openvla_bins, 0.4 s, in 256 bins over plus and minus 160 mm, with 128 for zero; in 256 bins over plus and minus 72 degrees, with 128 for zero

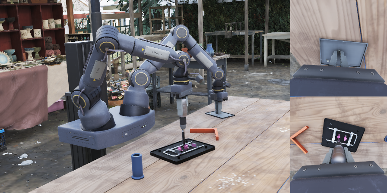R 159 64 1613, 6 98 20, -53 20 -82, 35. L 422 88 2180, 6 98 21, 52 15 -84, 9. Base. Camera 583, -6 -98 -21

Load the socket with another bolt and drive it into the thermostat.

127 111 124 128 133 129 0 128 129 128 128 128 128 1 128 128 128
